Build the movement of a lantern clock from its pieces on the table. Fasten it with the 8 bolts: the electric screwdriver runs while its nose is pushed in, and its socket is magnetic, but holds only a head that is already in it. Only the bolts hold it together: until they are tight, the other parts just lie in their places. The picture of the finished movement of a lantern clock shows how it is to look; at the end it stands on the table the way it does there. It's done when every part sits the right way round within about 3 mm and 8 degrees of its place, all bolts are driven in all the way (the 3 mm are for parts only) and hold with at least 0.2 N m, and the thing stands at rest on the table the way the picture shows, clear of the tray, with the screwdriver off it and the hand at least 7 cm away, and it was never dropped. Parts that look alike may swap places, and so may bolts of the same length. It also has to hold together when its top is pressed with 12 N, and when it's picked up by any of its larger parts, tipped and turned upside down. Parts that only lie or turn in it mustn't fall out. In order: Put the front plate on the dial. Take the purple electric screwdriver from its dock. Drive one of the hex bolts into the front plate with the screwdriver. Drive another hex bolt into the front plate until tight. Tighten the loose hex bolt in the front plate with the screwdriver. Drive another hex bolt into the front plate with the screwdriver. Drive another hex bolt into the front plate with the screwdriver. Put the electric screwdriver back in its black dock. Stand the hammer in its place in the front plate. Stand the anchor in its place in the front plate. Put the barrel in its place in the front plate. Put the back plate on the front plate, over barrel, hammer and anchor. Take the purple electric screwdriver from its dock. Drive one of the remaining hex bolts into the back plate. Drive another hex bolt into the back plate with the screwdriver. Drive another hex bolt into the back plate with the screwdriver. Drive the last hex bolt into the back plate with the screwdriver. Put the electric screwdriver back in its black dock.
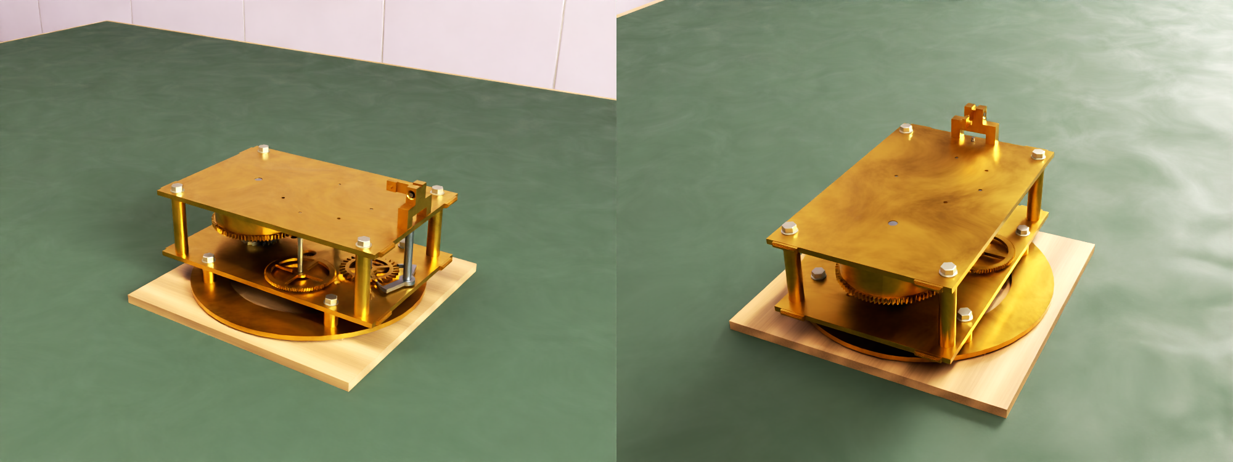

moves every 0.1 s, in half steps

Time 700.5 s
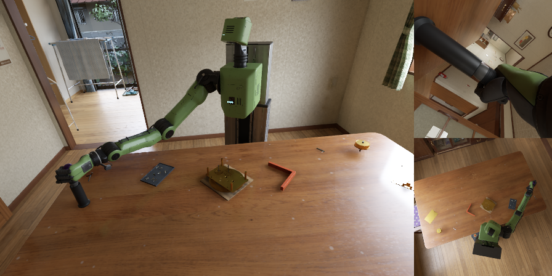C530 R345630415401499484516499401000t534562604i520537573m505537573r490533568e439629499

Rt500503498m500504487r499508486
Rt500503498i501510485m501505487r499509485
Rm501506486r499510485
Ri501510485m501506485
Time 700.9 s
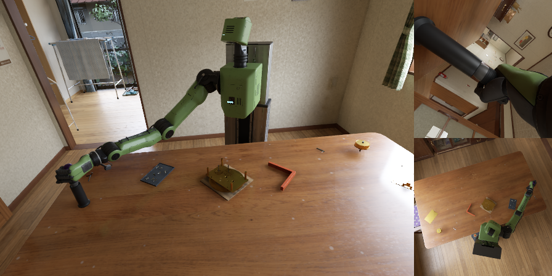C530 R345630415401499484516499401000t535562604i520537572m506536572r490533567e439629499

Rr500510484
Ri501510485
Ri501510484m500507485
Rm500507484r499510484
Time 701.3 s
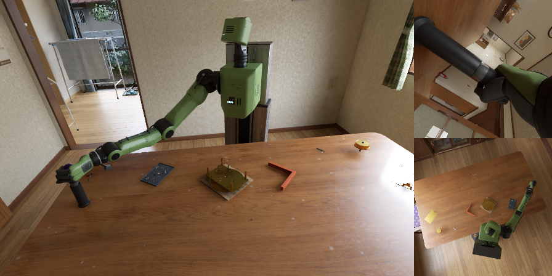C530 R345629415401499484516499401000t535562604i520536572m506536571r491532566e439629499

hold
Rm500507484
Rr500511484
hold
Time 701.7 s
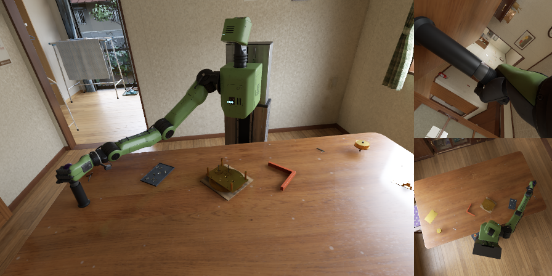C530 R345629415401499484516499401000t535562604i520536571m505535571r491532566e439629499

Rm500507484
hold
Ri501510484
hold
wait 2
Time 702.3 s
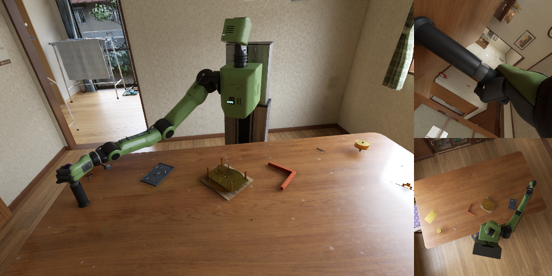C530 R345629415401499484516499401000t535562604i520535571m505535570r491531565e439629499

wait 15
Ri500511485
hold
hold
hold
hold
hold
hold
hold
hold
hold
Rm501507485
Rr499511485
Ri501510485
hold
hold
hold
hold
Rr499511485
Rm500507485
hold
hold
hold
hold
hold
hold
hold
R504496501r500511485
R504486501e500490502
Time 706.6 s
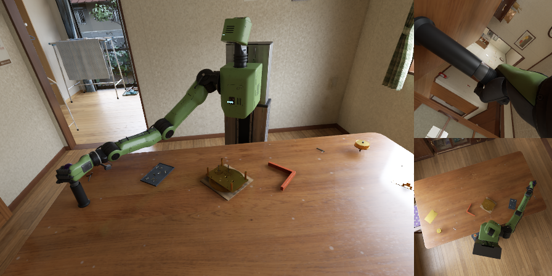C530 R345629415401499484516500401000t535562604i520535571m506535570r491531565e439629499

R504470501e500474502
R506452500e500456500
R504440501e500446500
R502436500500500498500r499512486e500436500
